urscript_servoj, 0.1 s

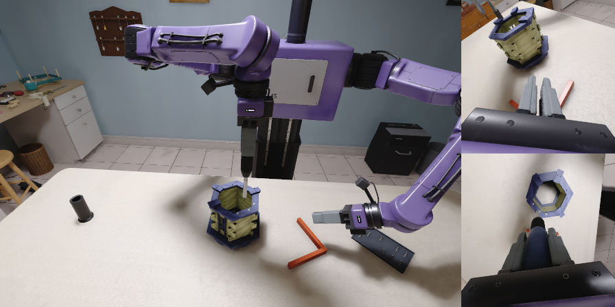R joints 111 40 85 106 71 114 114, 455 -116 353, -1 1 -100, -100 -7 1, 35. L joints 93 47 45 96 14 -53 34, 427 98 111, -19 -87 -45, -75 43 -51, 11. Torso joints 790. Base. Camera 889 -95 620, -82 -12 -56, -15 99 1
servoj([1.9444, 0.7021, 1.4790, 1.8533, 1.2412, 1.9925, 1.9895]) # right
rq_move(161) # right
servoj([1.6177, 0.8196, 0.7860, 1.6687, 0.2406, -0.9269, 0.6009]) # left
rq_move(225) # left
set_torso([0.790])
set_base([0.000, 0.000, 0.0000])

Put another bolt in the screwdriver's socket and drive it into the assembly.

servoj([1.9271, 0.7751, 1.4361, 1.8538, 1.2136, 1.9636, 1.9230]) # right
rq_move(188) # right
servoj([1.7489, 0.8658, 0.6786, 1.7428, -0.0237, -0.7913, 0.4224]) # left
rq_move(217) # left
set_base([0.000, 0.000, -0.0001])
